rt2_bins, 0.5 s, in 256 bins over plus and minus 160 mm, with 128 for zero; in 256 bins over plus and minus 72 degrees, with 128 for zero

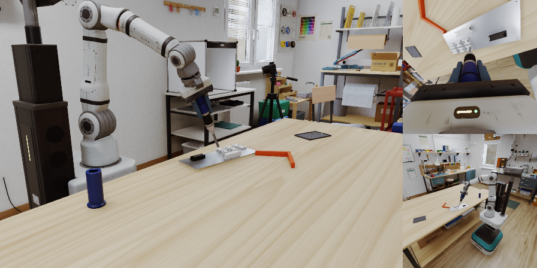R 260 -384 936, 42 -9 -90, -79 45 -41, 33. Base. Camera -614 -1079 1147, 75 61 -25, 63 -78 0

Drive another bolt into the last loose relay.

0 189 114 144 132 147 128 254 128 128 128
